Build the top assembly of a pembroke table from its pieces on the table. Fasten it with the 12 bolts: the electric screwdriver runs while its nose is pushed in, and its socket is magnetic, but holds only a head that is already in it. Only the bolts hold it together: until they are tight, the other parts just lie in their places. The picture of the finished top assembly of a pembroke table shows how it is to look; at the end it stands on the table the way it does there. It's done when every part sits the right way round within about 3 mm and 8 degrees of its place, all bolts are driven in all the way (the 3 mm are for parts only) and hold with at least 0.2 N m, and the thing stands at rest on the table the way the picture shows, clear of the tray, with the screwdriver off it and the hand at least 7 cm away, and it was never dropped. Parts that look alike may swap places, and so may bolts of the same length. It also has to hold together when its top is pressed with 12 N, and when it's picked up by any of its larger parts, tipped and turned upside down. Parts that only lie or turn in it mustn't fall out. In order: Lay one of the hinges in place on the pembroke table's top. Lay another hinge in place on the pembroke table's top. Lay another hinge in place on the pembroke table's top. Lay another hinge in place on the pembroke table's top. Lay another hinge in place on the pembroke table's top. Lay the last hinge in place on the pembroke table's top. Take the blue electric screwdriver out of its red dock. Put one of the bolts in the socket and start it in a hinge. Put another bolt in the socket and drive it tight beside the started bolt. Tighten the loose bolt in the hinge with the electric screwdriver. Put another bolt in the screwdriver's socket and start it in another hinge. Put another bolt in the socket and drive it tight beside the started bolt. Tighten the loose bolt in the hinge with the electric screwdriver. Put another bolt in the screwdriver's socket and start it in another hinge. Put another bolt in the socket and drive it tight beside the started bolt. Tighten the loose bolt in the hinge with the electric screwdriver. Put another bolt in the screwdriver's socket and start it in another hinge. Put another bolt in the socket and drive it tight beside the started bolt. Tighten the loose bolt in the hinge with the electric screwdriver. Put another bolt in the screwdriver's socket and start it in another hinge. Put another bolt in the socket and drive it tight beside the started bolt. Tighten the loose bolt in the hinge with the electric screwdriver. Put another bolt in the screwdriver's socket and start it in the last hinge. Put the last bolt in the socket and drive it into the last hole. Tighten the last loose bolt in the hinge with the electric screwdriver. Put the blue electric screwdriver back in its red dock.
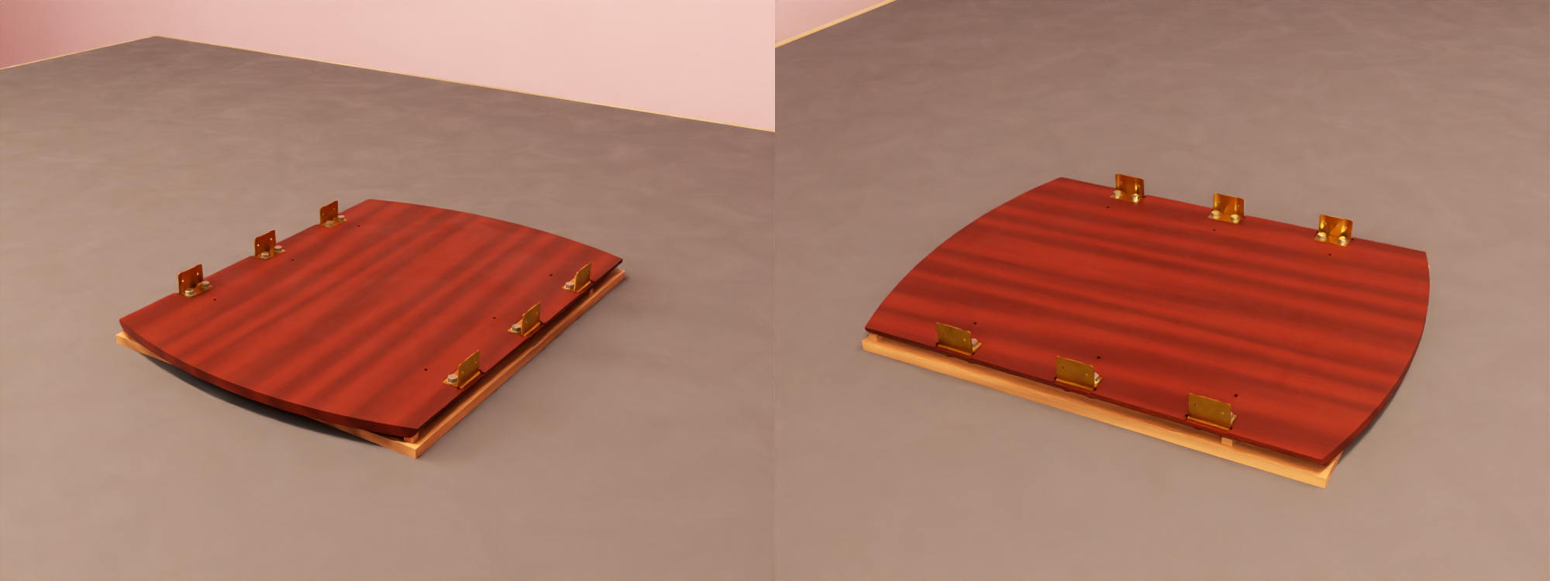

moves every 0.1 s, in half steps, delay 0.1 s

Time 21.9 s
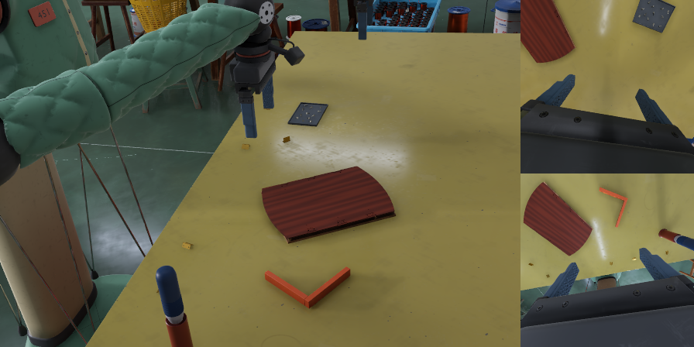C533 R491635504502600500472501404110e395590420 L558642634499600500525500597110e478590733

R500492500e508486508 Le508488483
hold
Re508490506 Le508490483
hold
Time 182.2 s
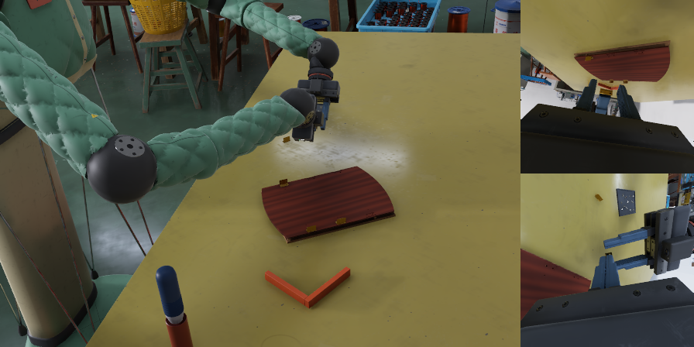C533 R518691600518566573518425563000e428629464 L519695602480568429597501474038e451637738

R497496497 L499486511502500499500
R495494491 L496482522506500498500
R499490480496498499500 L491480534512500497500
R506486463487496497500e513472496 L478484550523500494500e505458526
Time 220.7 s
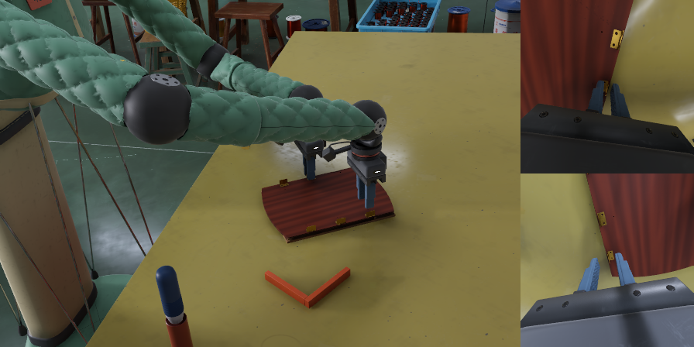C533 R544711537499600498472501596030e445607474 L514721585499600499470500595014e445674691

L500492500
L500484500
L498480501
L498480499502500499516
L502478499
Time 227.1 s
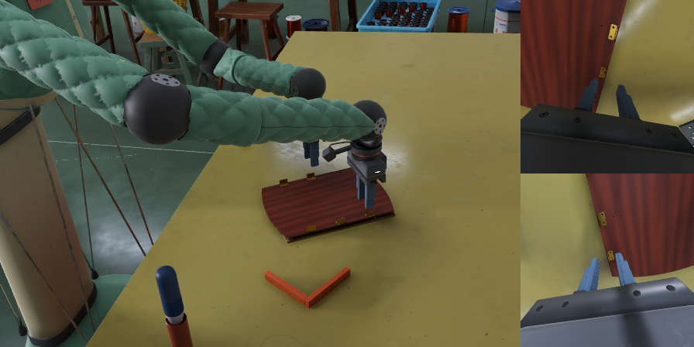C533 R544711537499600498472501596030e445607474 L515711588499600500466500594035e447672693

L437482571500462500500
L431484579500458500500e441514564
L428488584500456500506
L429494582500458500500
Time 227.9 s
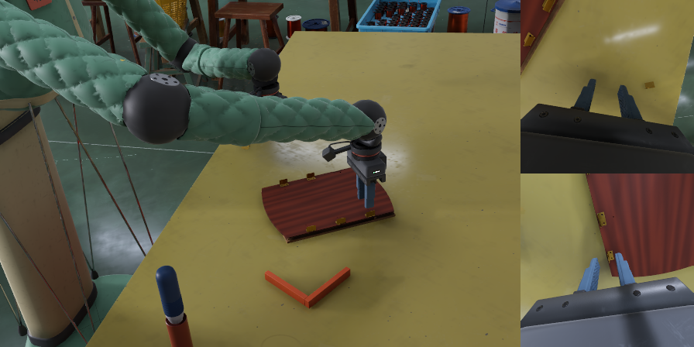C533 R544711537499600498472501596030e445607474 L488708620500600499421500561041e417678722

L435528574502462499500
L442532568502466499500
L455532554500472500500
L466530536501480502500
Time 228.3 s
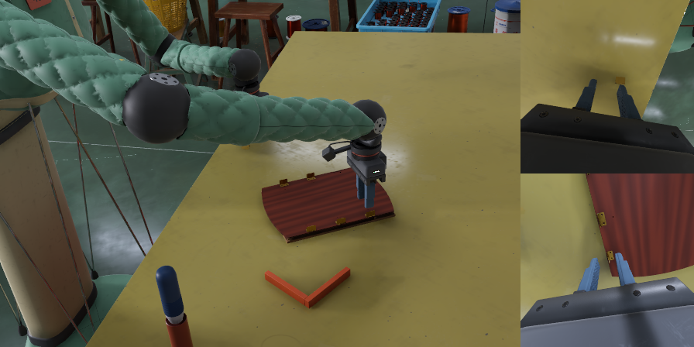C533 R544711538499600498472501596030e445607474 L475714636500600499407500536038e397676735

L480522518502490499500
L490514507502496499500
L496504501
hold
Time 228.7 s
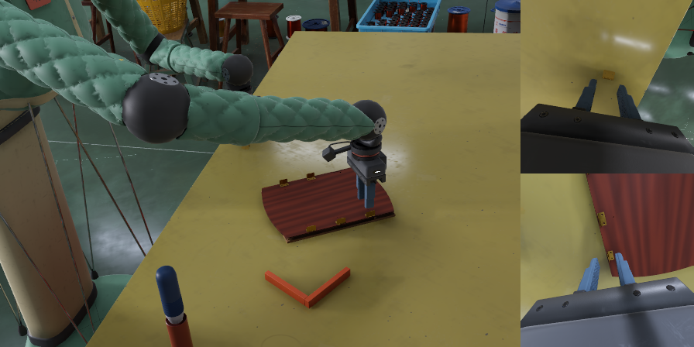C533 R544711537499600498472501596030e445607475 L470720641500600499404500526038e389676738

L498498499500500500500
hold
hold
hold
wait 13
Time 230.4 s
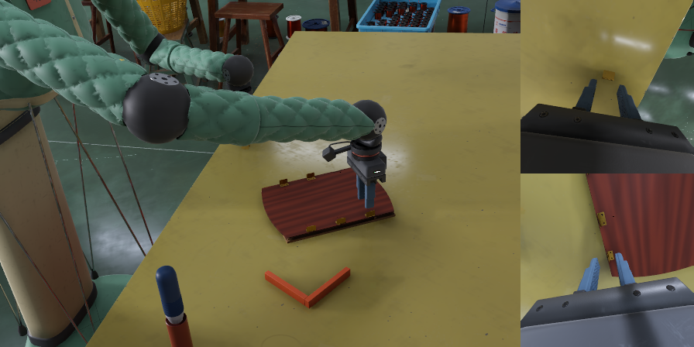C533 R544711537499600498472501596030e445607475 L470720641499600499403500526038e389676738

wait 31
L498502499
L498508499
L498516499
L498522499
L497520497
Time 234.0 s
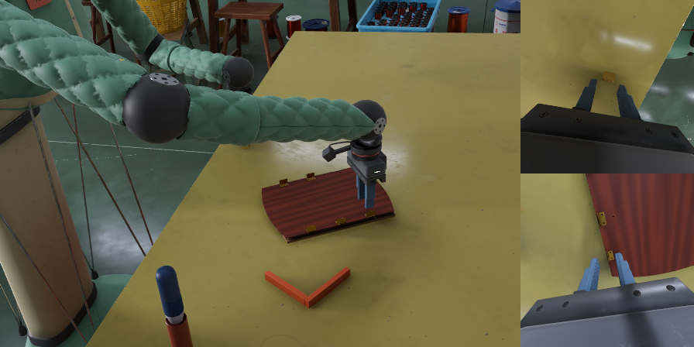C533 R544711537499600498472501596030e445607475 L470722641499600499403500526038e388676738

L499512496
L499504498
hold
hold
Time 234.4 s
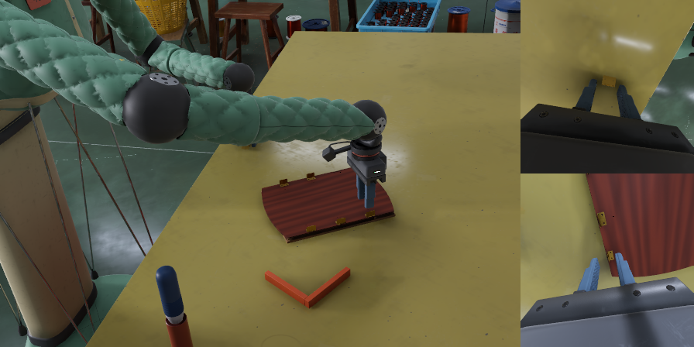C533 R544711537499600498472501596030e445607475 L470726641499600499403500526038e388677737

L498496501500500500462
hold
hold
hold
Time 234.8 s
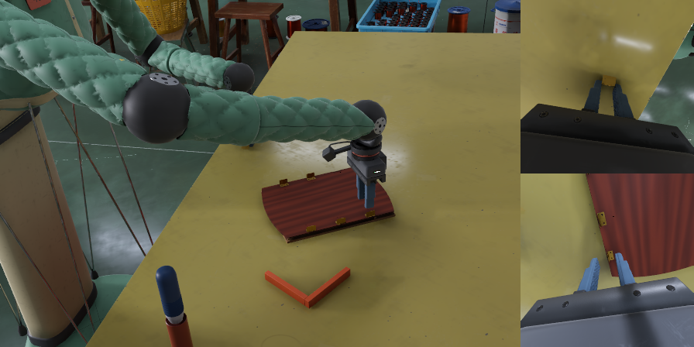C533 R544711538499600498472501596030e445607475 L470726641499600499404500526022e388677737

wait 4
L498496499
L498486499
L498476499
L498472499
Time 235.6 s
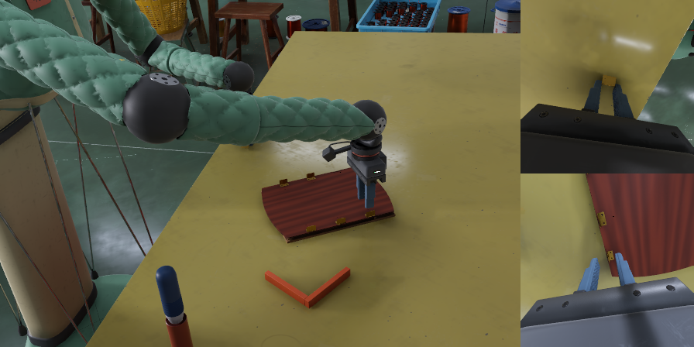C533 R544711538499600498472501596030e445607475 L470724641499600499403500526022e388677737

L498474499e516496500
L498482501
hold
hold
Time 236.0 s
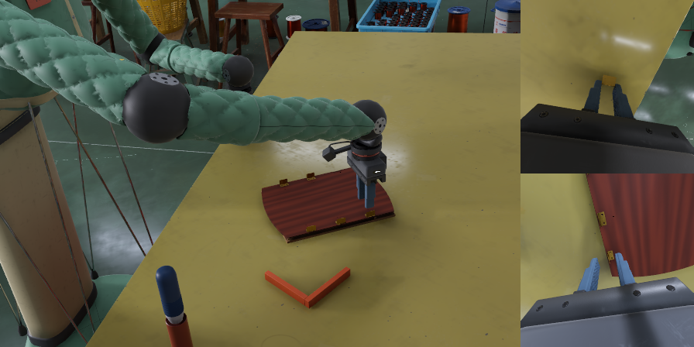C533 R544711537499600498472501596030e445607475 L470720641499600499403500526022e389676738

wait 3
R496496499500500500493
R491490505506502498500 L501492496498500501500
R484482511512506497486 L504484491496500501500
R471470523522512496500 L511474480492500502500
R460458536533518493497 L520462467485500504500
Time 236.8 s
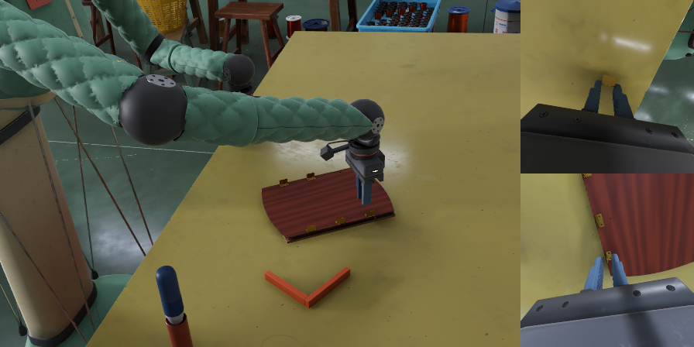C533 R542709539500600502474498597016e444607472 L471719640499600498404499526022e390676737

R447446548547522491500 L534452449475500507500
R437438557556526493500 L544448434467500509500
R430436563563528495500 L551448423463500510500
R429440565566528498500 L553450421460500511500
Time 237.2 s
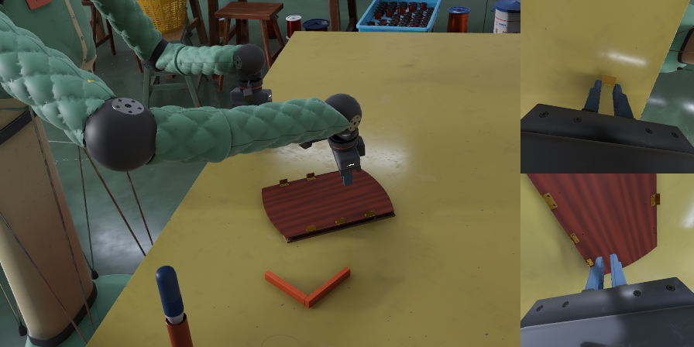C533 R532699549508594532488469594013e431611456 L478710630494598481404499526022e395680730

R427446566567526502500 L559452419458498512500
R429452565568524504500 L560456417458498512500
R440464560561520504500 L560462417455500510500
R449478556553516504500 L561468415455500510500
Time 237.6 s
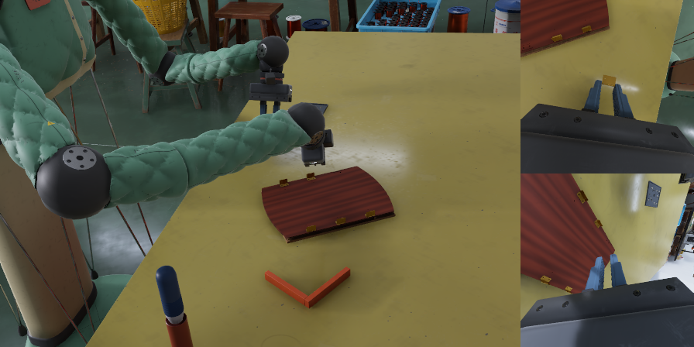C533 R518688563517570569505429570013e413625445 L490700613486587452403498526022e402687714

R465490553540512503500 L565474412454498513500
R482500547525506501500 L563478412456498512500
R495504535513502501500 L558484424460498511500
R498506523 L550490434463500510500
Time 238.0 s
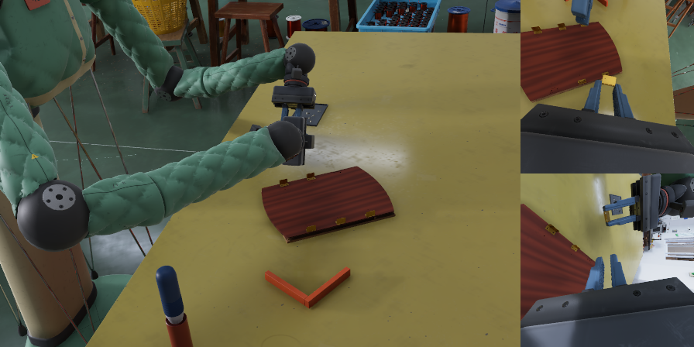C533 R511685574522548585512412547013e403639446 L504694594479565427404498527022e409693694

R499502513 L538494450471500508500
L526494466480498503500
L512496482490498501500
hold
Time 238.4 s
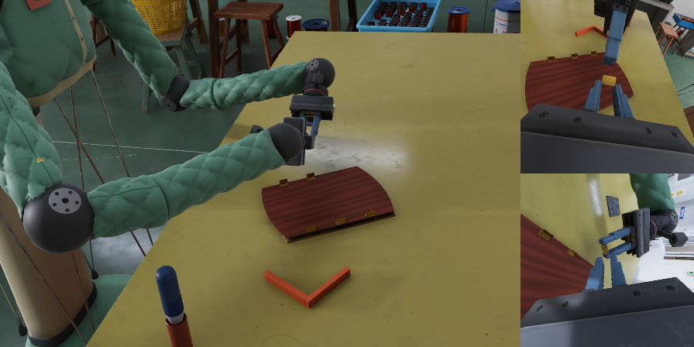C533 R511686577522546586513411545013e403641448 L513693582475546415404498527022e414694681

hold
hold
hold
hold
hold
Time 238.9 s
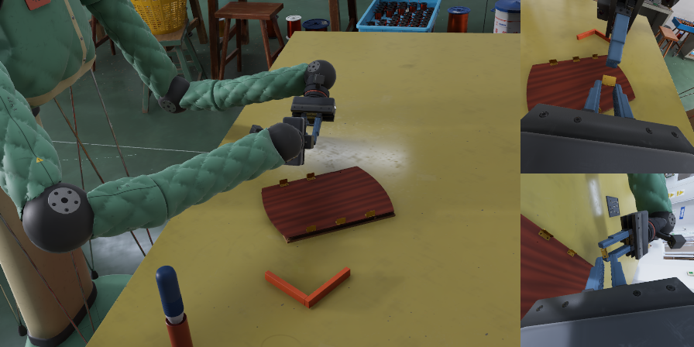C533 R511686577522546586513411545013e403641448 L514693581475545414404498527022e414695680

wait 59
R499500502
R500502506
R501504512
R503506518
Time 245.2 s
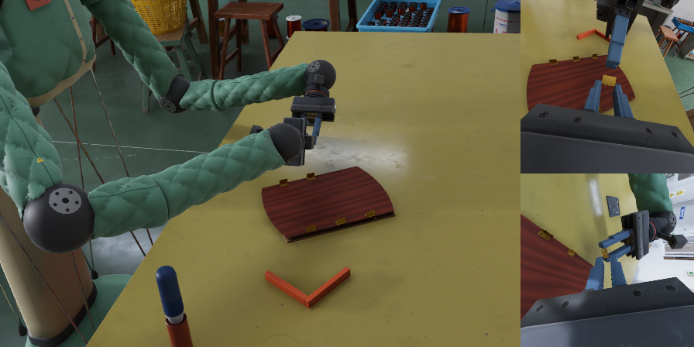C533 R511687577522546586513411545013e403641449 L514693581475545414404498527022e414695680

R503508520
R503508520e516508520
R502506516
R501502510
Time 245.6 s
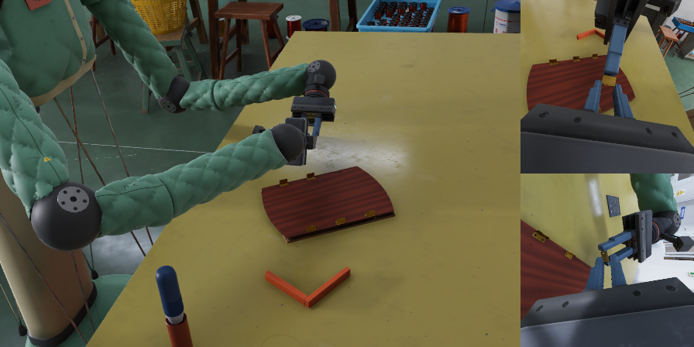C533 R512689581522546586513411545013e406642451 L514693582475545414404498527022e414695680

hold
hold
R498496501499500498487
hold
hold
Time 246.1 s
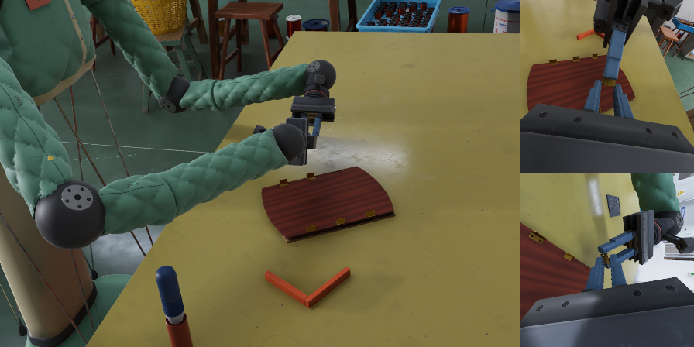C533 R512690582523546586512411545013e406642452 L514693582475545414404498527022e414695680

hold
hold
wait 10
L498496501501500502516
hold
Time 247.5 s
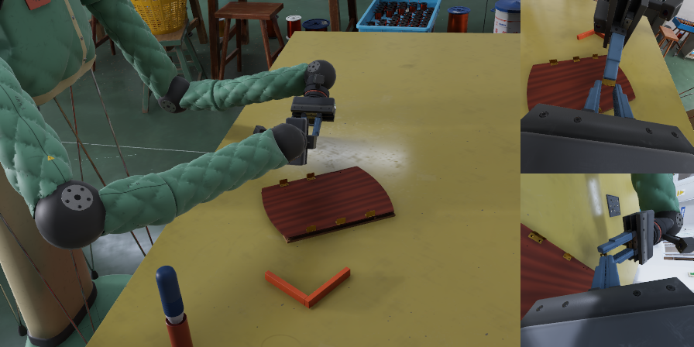C533 R512690582523546586512411545000e406642452 L514693582476545414404498526022e414695680

hold
R498498501500500500500
hold
hold
hold
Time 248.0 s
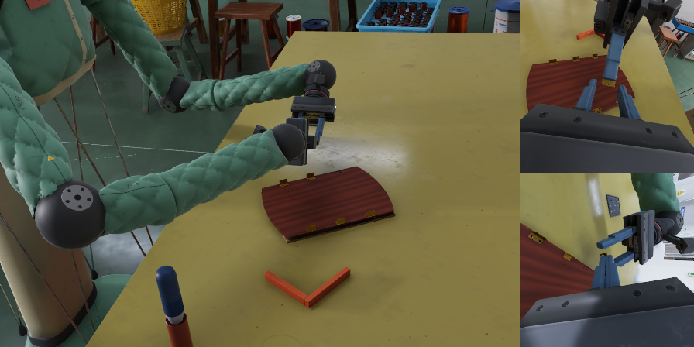C533 R512690582523546586513411545000e406643452 L514693582475545414404498526038e414695680

L499496504
L500492508499500498494
R498496499 L502486522501502496500
R496494495498498499500 L506482538504504493488
R501496496489496499500 L510480557508510483500
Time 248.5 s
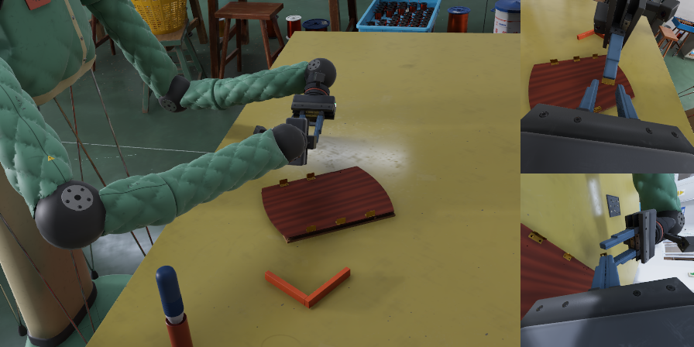C533 R512690582523546586512411545000e406642452 L514692584475545414404499527032e414694681

R506500498479494498500 L510482574511516472493
R514508505463490496500 L511486590515522463500
R520516511451486495500 L509490601519528455492
R528524517443482497500 L509494609524536450500
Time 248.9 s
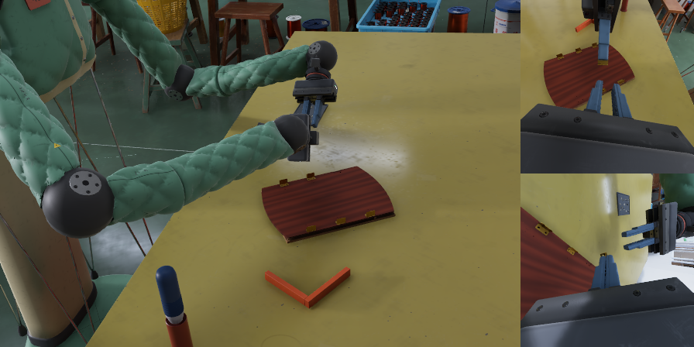C533 R514691582520558579508419558000e414634452 L516689599476556421408514538018e418689694

R531532521437478499500 L510498611525540449500
R531536521435476499500 L510504611526542453500
R531538521436474501500 L508508610528544457500
R532540518437472505500 L508510612528548459500e516444581
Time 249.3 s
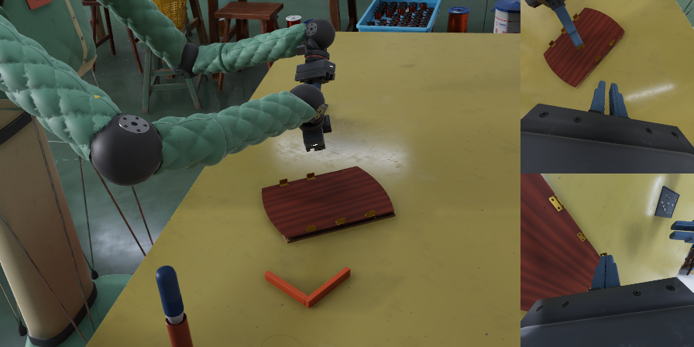C533 R521698586511586549496451587000e435618465 L519690623481577439432535565009e422678716

R529544515440472506500e590458639 L508514610529550461500
R522544513450476508500 L507520608530552465500
R515538510462482506500 L509520607529552469500
R507530504476488505500 L511524605530552475500
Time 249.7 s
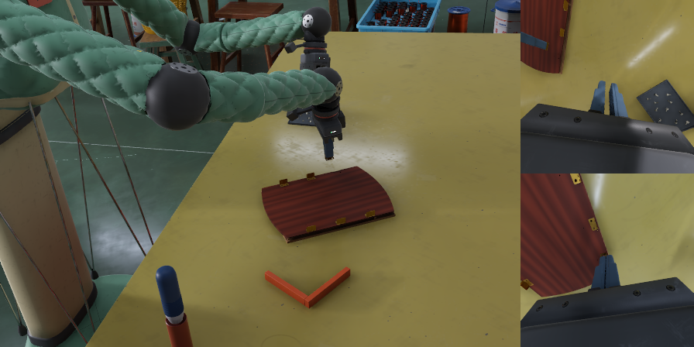C533 R528708589501599510478490597000e453608490 L521694647488592463472533590009e422665734

R502518501488494503500 L511526605533552476500
R499510498496498501500 L508526595530548481500
L505524586527544486500
L504520567522534490500
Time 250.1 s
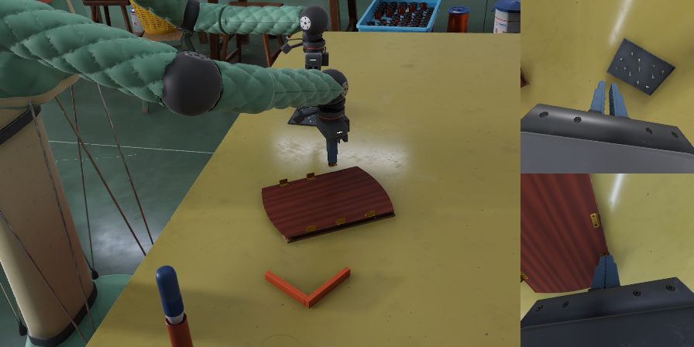C533 R529714590498600499473501596000e456608499 L523701670494599488513513598009e422652749

L502514545515522494500
L501508525507512496500
hold
hold
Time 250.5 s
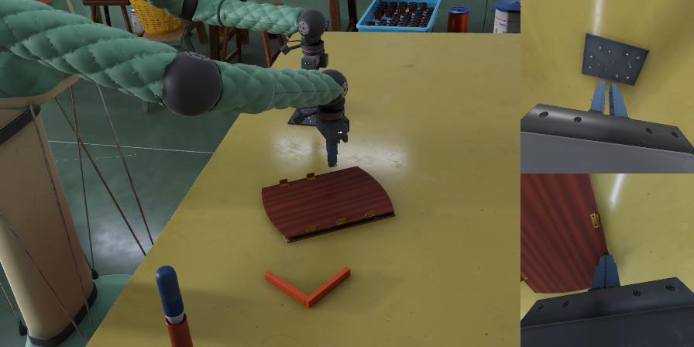C533 R529714590498600499473501596000e456608499 L525705682499600500531501595009e422645754

hold
hold
hold
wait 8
R499500498
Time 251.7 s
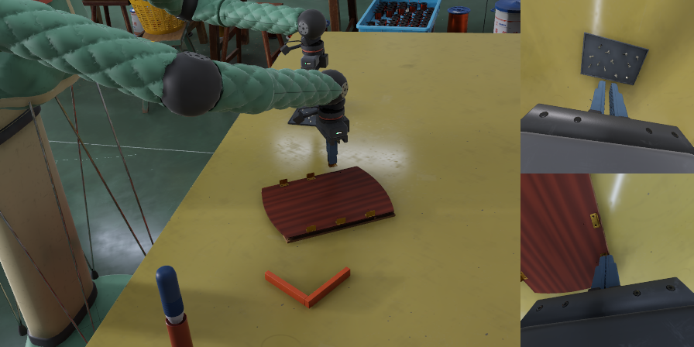C533 R529714590498600499473501596000e456608499 L525705682499600500531500595009e422645755

R502504499
R504506501
R504506501
R502506501
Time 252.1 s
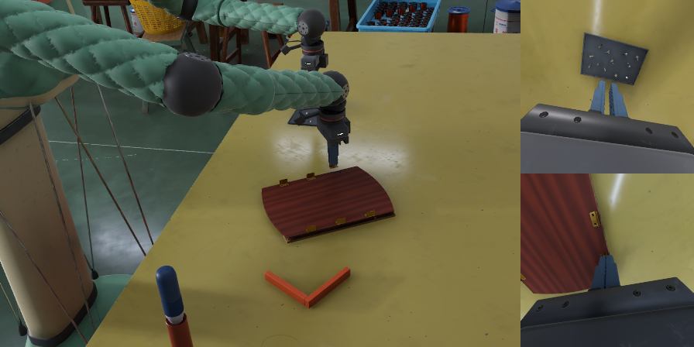C533 R530715590498600499473501596000e456609500 L525705682499600500531500595009e422645755

R502506501
R502506499
R501506498
R499506498
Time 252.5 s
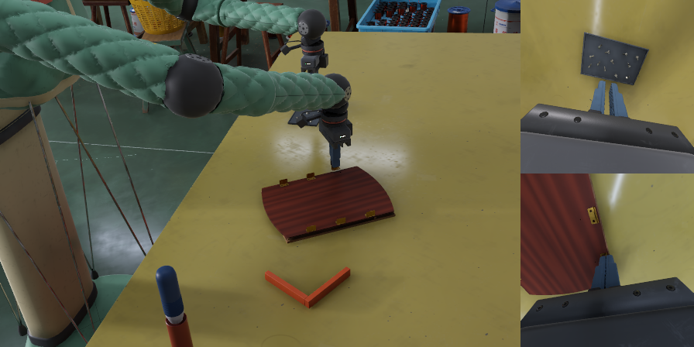C533 R531717590498600499473501596000e456611502 L525705682499600500531500595009e422645755

R499504498
R498502499
R498500499
R498500499
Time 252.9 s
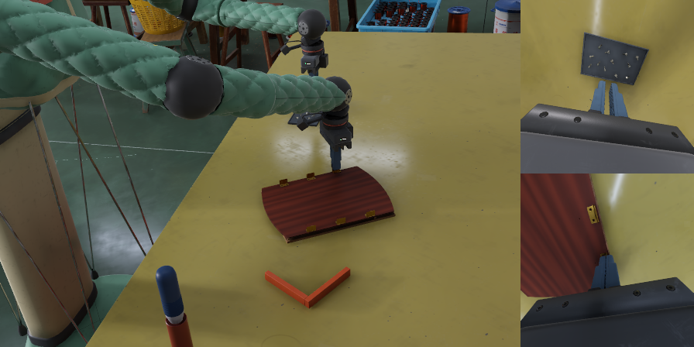C533 R532719590498600499473501596000e456612502 L525705681499600500531500595009e422645755

R498500499
R498500499
R498496499
hold
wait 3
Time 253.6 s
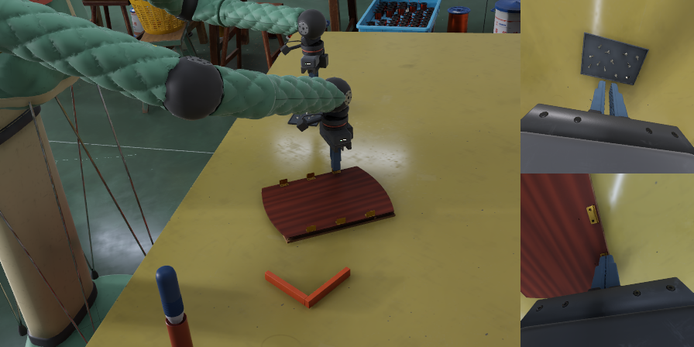C533 R531719590498600499473501596000e456612503 L525705682499600500531500595009e422645755

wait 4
R499498498
R502500499
R504500499
R502502499
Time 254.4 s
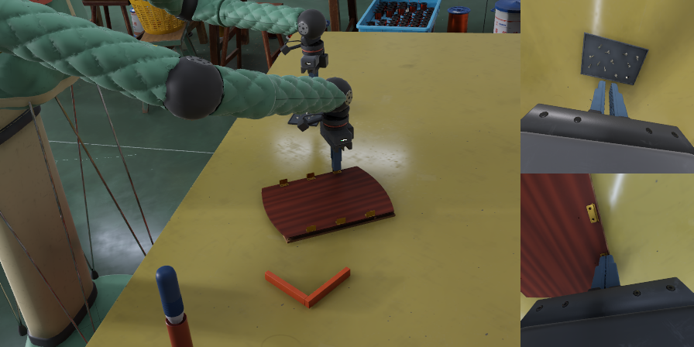C533 R532719590498600499473501596000e456612503 L525705682499600500531500595009e422645755

R500500500
R496498501
hold
R496500499
